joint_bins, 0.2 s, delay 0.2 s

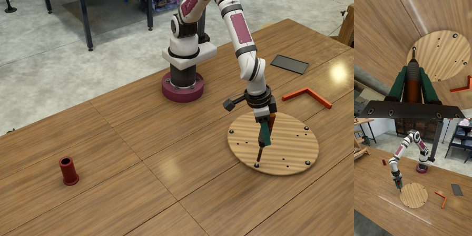R joints 16 35 90 7 57 -95, 474 -60 147, 19 24 -95, -77 63 0, 32. Camera 895 -709 867, -59 45 -67, 60 80 1

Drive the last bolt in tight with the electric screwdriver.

128 129 129 130 125 128 1
